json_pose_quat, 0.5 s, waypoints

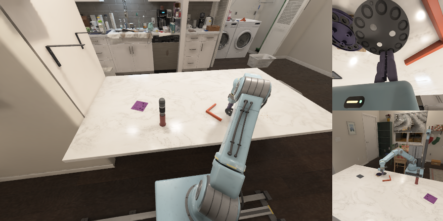R 580 -368 825, 0 0 -100, 1 100 0, 2. Base. Camera 21 175 1397, 71 -8 -70, -12 -99 0
{"arm": {"position": [0.580, -0.368, 0.825], "rotation": [0.001, -0.005, -1.000, 0.002], "gripper": 0.002}, "base": [0.000, 0.000, 0.000]}

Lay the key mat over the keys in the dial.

{"arm": {"position": [0.583, -0.377, 0.819], "rotation": [0.002, -0.008, -1.000, 0.000], "gripper": 0.000}}
